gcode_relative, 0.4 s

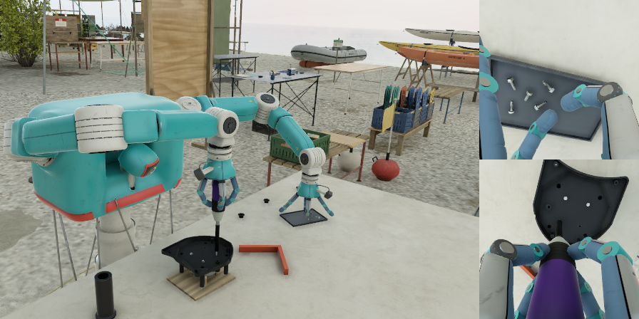R 426 15 228, 0 1 -100, -80 60 0, 28, tips 0 -22 120, 20 0 119, 0 19 119, -21 0 120. L 439 495 28, 0 0 -100, 54 -84 0, 11, tips 0 12 111, 91 0 113, 0 -12 111, -90 0 114. Base. Camera 1049 -732 675, -57 76 -32, 79 61 5

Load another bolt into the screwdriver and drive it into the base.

T1 G91 G1 X0.6 Y0.6 Z3.3 A0.0 B0.0 C0.0 S12.8
T1 M100 (thumb) 0.0 0.0 1.0
T1 M100 (ring) 0.0 0.0 -1.0
T2 G91 G1 X0.0 Y0.0 Z0.0 A0.0 B0.0 C0.0 S10.9
